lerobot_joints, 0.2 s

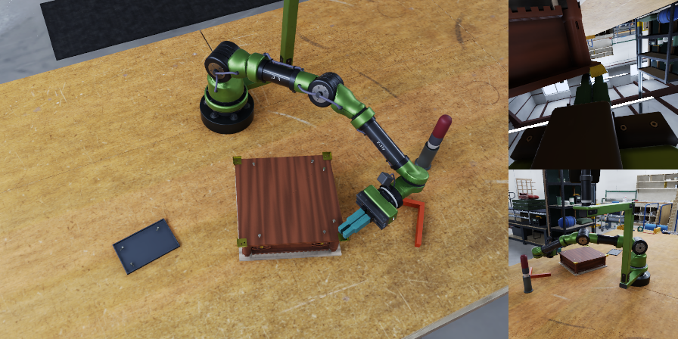R joints -37 76 -21 42 -90 116 -101, 555 85 107, 17 -96 -21, 98 18 -1, 6. Camera 943 -341 1097, -53 24 -81, 41 91 1
{"j1.pos": -36.9, "j2.pos": 76.1, "j3.pos": -20.5, "j4.pos": 42.4, "j5.pos": -90.4, "j6.pos": 116.3, "j7.pos": -101.4, "grip.pos": 6}

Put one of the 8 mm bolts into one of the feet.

{"j1.pos": -36.9, "j2.pos": 76.1, "j3.pos": -20.5, "j4.pos": 42.5, "j5.pos": -90.4, "j6.pos": 116.3, "j7.pos": -101.4, "grip.pos": 22}
